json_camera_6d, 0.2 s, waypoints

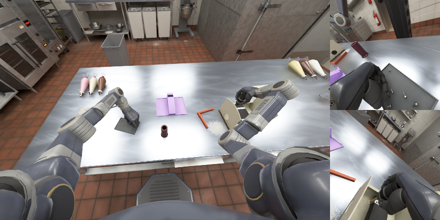R 471 -57 689, 1 56 83, -8 -82 56, 27, tips 16 28 123, 24 68 125, 7 71 124, -10 43 56, -21 42 51. L -227 108 760, -8 71 70, -83 -44 35, 0, tips 18 -37 105, 19 -54 107, 6 -43 74, -10 -41 66, -21 -39 59. Base. Camera 672, 0 -59 -80
{"right": {"position": [0.471, -0.057, 0.689], "rotation": [-0.997, 0.068, -0.039, -0.078, -0.823, 0.562], "gripper": 0.027, "thumb": [0.016, 0.028, 0.123], "index": [0.024, 0.068, 0.125], "middle": [0.007, 0.071, 0.124], "ring": [-0.010, 0.043, 0.056], "little": [-0.021, 0.042, 0.051]}, "left": {"position": [-0.227, 0.108, 0.760], "rotation": [-0.558, 0.547, -0.624, -0.826, -0.440, 0.352], "gripper": 0.000, "thumb": [0.018, -0.037, 0.105], "index": [0.019, -0.054, 0.107], "middle": [0.006, -0.043, 0.074], "ring": [-0.010, -0.041, 0.066], "little": [-0.021, -0.039, 0.059]}, "base": [0.000, 0.000, 0.000]}

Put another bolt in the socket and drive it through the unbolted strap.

{"right": {"position": [0.470, -0.058, 0.688], "rotation": [-0.997, 0.068, -0.039, -0.078, -0.823, 0.562], "gripper": 0.012, "thumb": [0.019, 0.057, 0.112], "index": [0.021, 0.055, 0.121], "middle": [0.006, 0.053, 0.117], "ring": [-0.011, 0.043, 0.056], "little": [-0.021, 0.041, 0.051]}, "left": {"position": [-0.227, 0.111, 0.763], "rotation": [-0.558, 0.545, -0.626, -0.826, -0.439, 0.353], "gripper": 0.000, "thumb": [0.017, -0.039, 0.106], "index": [0.019, -0.052, 0.107], "middle": [0.006, -0.044, 0.074], "ring": [-0.010, -0.041, 0.066], "little": [-0.021, -0.039, 0.060]}, "base": [0.000, 0.000, 0.000]}
